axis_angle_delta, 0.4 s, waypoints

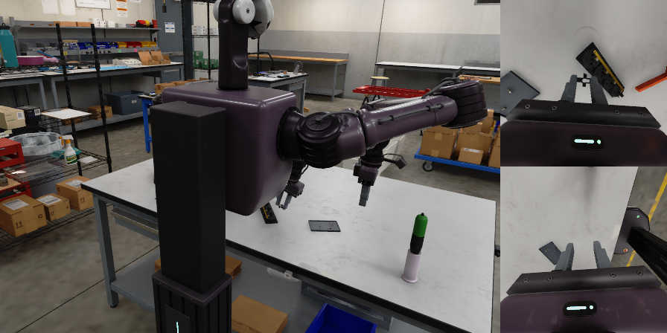R 430 -250 221, 0 4 -100, -99 -14 0, 36. L 512 83 75, 2 26 -97, 7 96 26, 24. Base. Camera -655 -508 719, 79 50 -35, 54 -84 2

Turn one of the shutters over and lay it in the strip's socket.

right position: 0.0 -0.3 0.1; rotation: -0.71 0.00 0.71 2.6
left position: -0.1 -0.1 -0.4; rotation: 0.68 0.51 0.53 0.3; gripper: 1.2
base: 0.0 0.0 0.0
